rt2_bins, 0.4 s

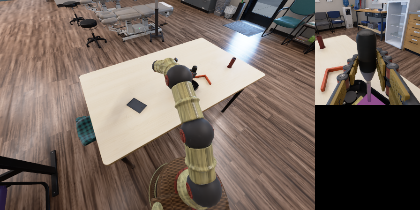R 732 -182 219, -16 -97 -19, -99 16 0, 36. Base. Camera 54 183 793, 58 -8 -81, -13 -99 0

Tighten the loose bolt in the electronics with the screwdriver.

0 124 106 121 128 128 128 255 128 128 128
